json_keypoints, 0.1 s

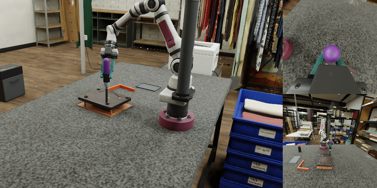R 352 72 206, -17 55 -82, 96 29 0, 32. Camera -286 1144 587, 36 -86 -36, -92 -40 4
{"arm": {"points": [371.5, 6.0, 304.2, 326.5, 64.3, 205.9, 376.7, 79.5, 206.0]}}

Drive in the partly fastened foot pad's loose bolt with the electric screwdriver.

{"arm": {"points": [371.2, 6.1, 302.5, 341.6, 68.9, 204.1, 360.7, 74.8, 204.2]}}
